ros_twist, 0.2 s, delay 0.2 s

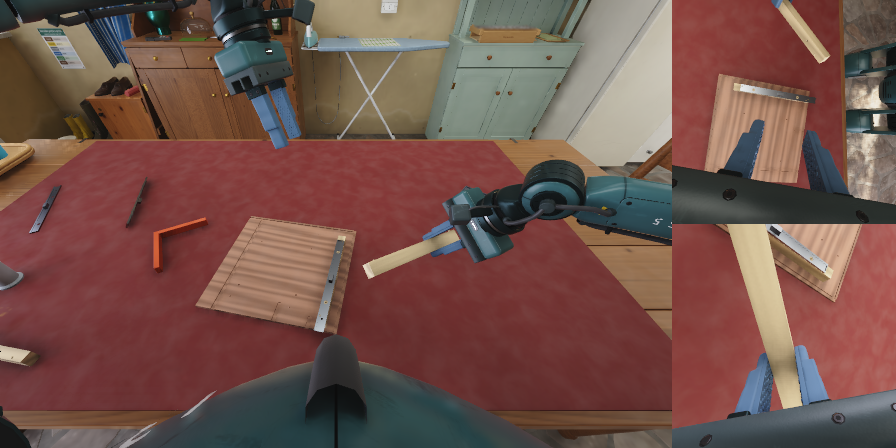R 441 -191 142, 30 41 -86, 80 38 46, 24. L 498 78 338, -24 -32 -92, -95 26 16, 42. Base. Head 0 45. Camera 111 0 526, 71 0 -71, 0 -100 0

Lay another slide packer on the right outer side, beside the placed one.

right_twist: {linear: {x: 0.076, y: 0.083, z: 0.058}, angular: {x: 0.06, y: -0.61, z: 0.59}}
right_gripper: {position: 0.000}
left_twist: {linear: {x: -0.018, y: -0.142, z: -0.117}, angular: {x: 0.04, y: 0.61, z: 0.93}}
left_gripper: {position: 0.042}
cmd_vel: {linear: {x: 0.000, y: 0.000}, angular: {z: 0.00}}
head: {pan: 0.00, tilt: 0.00}
